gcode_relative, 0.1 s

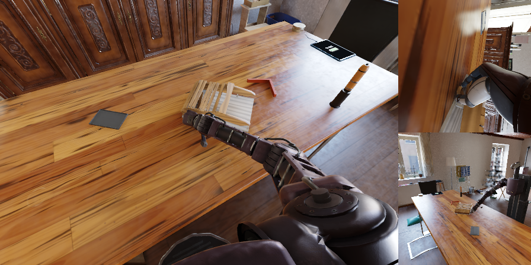R 606 -222 15, 52 -48 -71, 67 74 -2, 12, tips 12 22 105, 12 56 106, 5 36 62, -9 34 56, -18 32 50. Base. Head -24 53. Camera 119 -32 621, 55 -24 -80, -41 -91 0

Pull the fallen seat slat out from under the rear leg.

G91 G1 X0.0 Y0.0 Z0.0 A0.0 B0.0 C0.0 S9.1
M100 (thumb) 0.0 3.2 -1.0
M100 (index) 0.0 -4.1 -1.0
